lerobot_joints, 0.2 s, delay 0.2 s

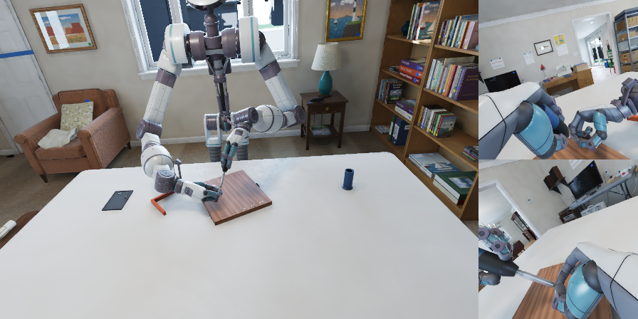R joints 30 26 -38 80 103 -52 -6, 589 19 62, -45 79 -41, 88 48 -3, 0, tips 24 50 133, 28 65 136, 9 54 84. L joints 7 28 -27 129 2 -54 45, 544 60 180, 36 -34 -87, -92 3 -39, 21, tips 22 -36 153, 33 -79 154, 9 -76 154. Torso joints 562. Base. Camera 1546 199 760, -87 -7 -49, -4 100 -9
{"right_j1.pos": 29.9, "right_j2.pos": 26.4, "right_j3.pos": -38.0, "right_j4.pos": 79.5, "right_j5.pos": 103.4, "right_j6.pos": -52.2, "right_j7.pos": -6.3, "right_grip.pos": 0, "right_thumb_x.pos": 24.2, "right_thumb_y.pos": 50.2, "right_thumb_z.pos": 133.0, "right_index_x.pos": 28.1, "right_index_y.pos": 64.5, "right_index_z.pos": 135.6, "right_middle_x.pos": 8.6, "right_middle_y.pos": 54.3, "right_middle_z.pos": 84.2, "left_j1.pos": 7.1, "left_j2.pos": 27.7, "left_j3.pos": -26.9, "left_j4.pos": 129.1, "left_j5.pos": 1.6, "left_j6.pos": -54.2, "left_j7.pos": 45.0, "left_grip.pos": 18, "left_thumb_x.pos": 21.6, "left_thumb_y.pos": -36.2, "left_thumb_z.pos": 152.7, "left_index_x.pos": 33.5, "left_index_y.pos": -79.5, "left_index_z.pos": 154.3, "left_middle_x.pos": 8.8, "left_middle_y.pos": -75.7, "left_middle_z.pos": 153.8, "t1.pos": 562.5, "forward.pos": 0.0, "left.pos": 0.0, "turn_left.pos": 0.0}

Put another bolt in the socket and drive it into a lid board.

{"right_j1.pos": 29.9, "right_j2.pos": 26.5, "right_j3.pos": -38.1, "right_j4.pos": 80.0, "right_j5.pos": 103.2, "right_j6.pos": -52.1, "right_j7.pos": -5.9, "right_grip.pos": 0, "right_thumb_x.pos": 25.2, "right_thumb_y.pos": 53.8, "right_thumb_z.pos": 131.0, "right_index_x.pos": 28.7, "right_index_y.pos": 62.2, "right_index_z.pos": 134.5, "right_middle_x.pos": 8.6, "right_middle_y.pos": 54.3, "right_middle_z.pos": 84.1, "left_j1.pos": 7.1, "left_j2.pos": 27.7, "left_j3.pos": -26.9, "left_j4.pos": 129.2, "left_j5.pos": 1.7, "left_j6.pos": -54.3, "left_j7.pos": 45.0, "left_grip.pos": 5, "left_thumb_x.pos": 26.4, "left_thumb_y.pos": -67.2, "left_thumb_z.pos": 141.7, "left_index_x.pos": 30.4, "left_index_y.pos": -58.0, "left_index_z.pos": 146.4, "left_middle_x.pos": 8.6, "left_middle_y.pos": -66.8, "left_middle_z.pos": 150.1, "t1.pos": 562.6, "forward.pos": 0.0, "left.pos": 0.0, "turn_left.pos": 0.0}
